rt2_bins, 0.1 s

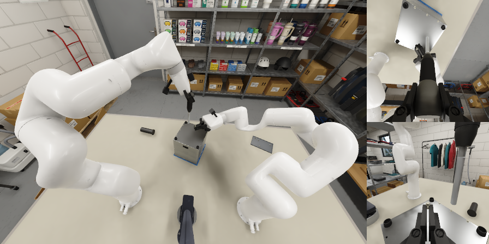R 408 -26 1012, -50 87 -3, 87 50 0, 2. L 432 33 1210, 6 -42 -91, 99 14 0, 34. Camera -81 9 1568, 68 8 -73, 11 -99 0

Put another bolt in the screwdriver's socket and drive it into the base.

0 128 128 128 128 128 128 250 121 121 133 128 128 128 198
